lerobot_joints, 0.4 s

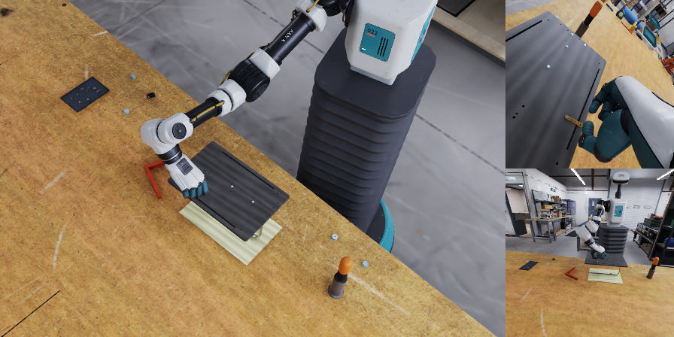R joints 53 19 49 51 -101 -84, 576 -303 204, 1 3 -100, 19 98 3, 5, tips 17 32 106, 18 61 108, 7 44 74, -10 40 66, -22 39 59. Torso joints 436. Base. Camera 1392 247 1703, -53 -24 -81, -47 88 5
{"j1.pos": 52.5, "j2.pos": 18.9, "j3.pos": 48.7, "j4.pos": 50.7, "j5.pos": -100.9, "j6.pos": -84.0, "grip.pos": 5, "thumb_x.pos": 17.3, "thumb_y.pos": 32.3, "thumb_z.pos": 106.0, "index_x.pos": 17.9, "index_y.pos": 61.4, "index_z.pos": 107.6, "middle_x.pos": 6.5, "middle_y.pos": 43.6, "middle_z.pos": 73.8, "ring_x.pos": -9.8, "ring_y.pos": 40.2, "ring_z.pos": 66.1, "little_x.pos": -21.6, "little_y.pos": 39.0, "little_z.pos": 59.4, "t1.pos": 435.5, "forward.pos": 0.0, "left.pos": 0.0, "turn_left.pos": 0.0}

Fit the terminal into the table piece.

{"j1.pos": 51.3, "j2.pos": 18.7, "j3.pos": 47.7, "j4.pos": 50.7, "j5.pos": -100.0, "j6.pos": -86.4, "grip.pos": 5, "thumb_x.pos": 17.3, "thumb_y.pos": 33.3, "thumb_z.pos": 105.9, "index_x.pos": 17.7, "index_y.pos": 61.5, "index_z.pos": 107.6, "middle_x.pos": 6.5, "middle_y.pos": 43.7, "middle_z.pos": 73.5, "ring_x.pos": -9.8, "ring_y.pos": 40.1, "ring_z.pos": 66.1, "little_x.pos": -21.4, "little_y.pos": 38.8, "little_z.pos": 58.8, "t1.pos": 435.5, "forward.pos": 0.0, "left.pos": -0.2, "turn_left.pos": 0.0}
